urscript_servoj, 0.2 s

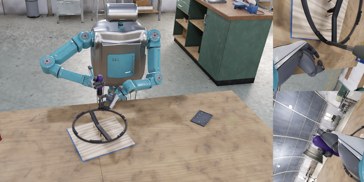R joints 63 61 -83 125 118 52 44, 537 -153 300, 45 80 39, 87 -49 0, 0, tips 66 96 78, 21 30 77, 5 27 64. L joints 47 -1 -53 84 60 -62 115, 440 -204 95, -28 -96 -4, -36 7 93, 4, tips 18 -33 106, 18 -61 108, 6 -43 74. Torso joints 238. Base. Camera 1921 -369 1093, -82 23 -52, 24 97 5
servoj([1.1038, 1.0582, -1.4410, 2.1773, 2.0572, 0.9155, 0.7614]) # right
rq_move(255) # right
set_thumb([0.066, 0.096, 0.078]) # right
set_index([0.021, 0.030, 0.077]) # right
set_middle([0.005, 0.027, 0.064]) # right
servoj([0.8139, -0.0155, -0.9207, 1.4623, 1.0545, -1.0756, 2.0006]) # left
rq_move(245) # left
set_thumb([0.018, -0.033, 0.106]) # left
set_index([0.018, -0.061, 0.108]) # left
set_middle([0.006, -0.043, 0.074]) # left
set_torso([0.238])
set_base([0.000, 0.000, 0.0000])

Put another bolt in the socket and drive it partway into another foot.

servoj([1.1027, 1.0557, -1.4411, 2.1792, 2.0573, 0.9187, 0.7584]) # right
set_thumb([0.064, 0.095, 0.080]) # right
set_index([0.022, 0.031, 0.066]) # right
set_middle([0.006, 0.033, 0.057]) # right
servoj([0.8138, -0.0151, -0.9208, 1.4634, 1.0541, -1.0759, 2.0014]) # left
set_index([0.019, -0.060, 0.108]) # left
set_base([0.000, 0.000, 0.0001])
